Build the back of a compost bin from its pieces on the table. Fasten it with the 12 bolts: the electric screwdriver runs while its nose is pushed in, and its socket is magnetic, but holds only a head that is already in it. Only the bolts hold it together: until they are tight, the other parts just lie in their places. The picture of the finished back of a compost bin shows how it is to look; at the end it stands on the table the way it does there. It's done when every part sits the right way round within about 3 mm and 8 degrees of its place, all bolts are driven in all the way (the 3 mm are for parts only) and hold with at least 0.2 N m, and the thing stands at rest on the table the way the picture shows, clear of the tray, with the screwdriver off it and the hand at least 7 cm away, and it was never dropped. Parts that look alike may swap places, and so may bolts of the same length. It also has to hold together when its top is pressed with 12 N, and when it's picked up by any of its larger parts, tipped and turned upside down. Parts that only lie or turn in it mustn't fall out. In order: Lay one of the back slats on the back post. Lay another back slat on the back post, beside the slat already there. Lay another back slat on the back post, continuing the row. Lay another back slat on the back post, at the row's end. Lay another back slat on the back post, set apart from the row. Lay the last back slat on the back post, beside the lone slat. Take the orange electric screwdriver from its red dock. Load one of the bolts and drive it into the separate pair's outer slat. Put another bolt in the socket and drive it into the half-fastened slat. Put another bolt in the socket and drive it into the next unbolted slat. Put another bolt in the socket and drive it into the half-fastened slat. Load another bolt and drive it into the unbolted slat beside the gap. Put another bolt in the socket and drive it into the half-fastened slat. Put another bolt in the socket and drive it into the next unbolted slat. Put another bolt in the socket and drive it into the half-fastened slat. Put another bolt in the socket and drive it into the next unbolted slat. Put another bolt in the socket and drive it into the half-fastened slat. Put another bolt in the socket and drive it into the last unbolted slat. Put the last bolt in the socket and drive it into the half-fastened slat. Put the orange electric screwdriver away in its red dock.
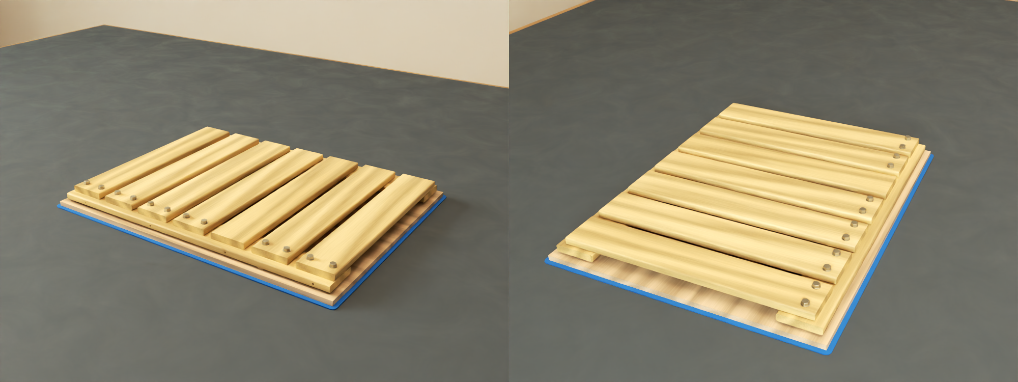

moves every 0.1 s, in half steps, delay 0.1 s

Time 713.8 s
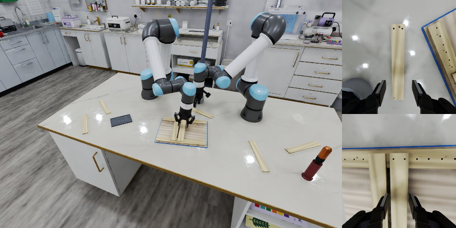C537 R513694469489599503598512486042 L541686520500600500441500419048

L501524502
L503526501
L503528501
L503528501
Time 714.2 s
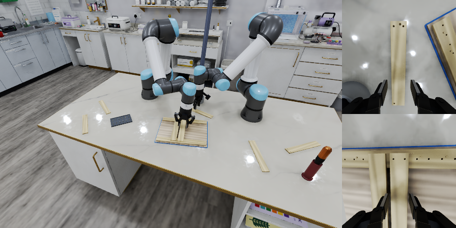C537 R513694469489599503598512486042 L541692520500600500441500419048

L503526501
L503524501
L500518500
L500514500
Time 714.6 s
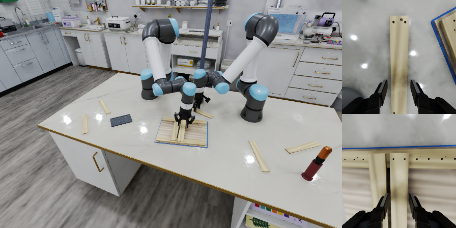C537 R513694469489599503598512486042 L542697520500600500441500419048

L500510500
L498506501
hold
hold
